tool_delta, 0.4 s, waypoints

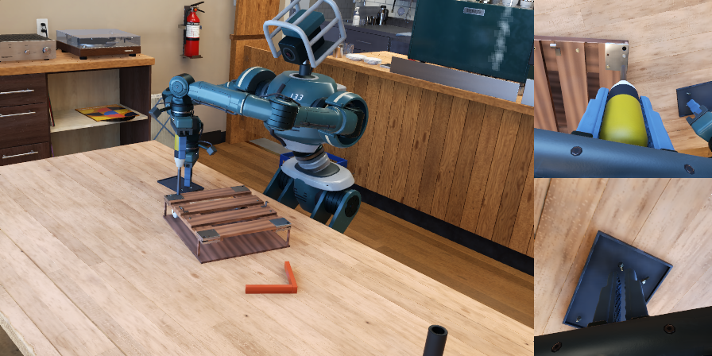R -215 776 1915, -1 100 -1, -9 -1 -100, 7. L -215 590 1687, 0 100 0, -31 0 95, 35. Base. Camera 803, 3 36 93, 100 -8 0

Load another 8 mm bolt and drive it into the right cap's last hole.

R500500504500500500501 L500500505501499500465 B500500500
